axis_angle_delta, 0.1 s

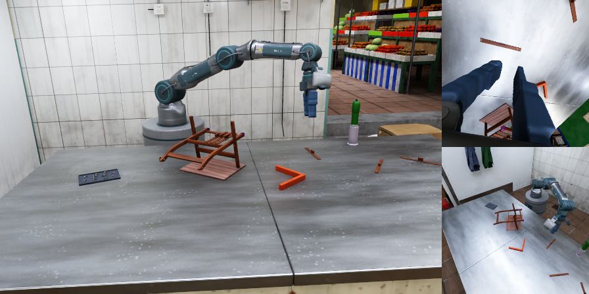R 496 623 180, 21 1 -98, 98 7 21, 26. Base. Camera 1906 202 534, -95 3 -32, 4 100 -3

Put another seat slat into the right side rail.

position: -0.6 1.7 -5.1; rotation: 0.22 -0.07 0.97 1.7
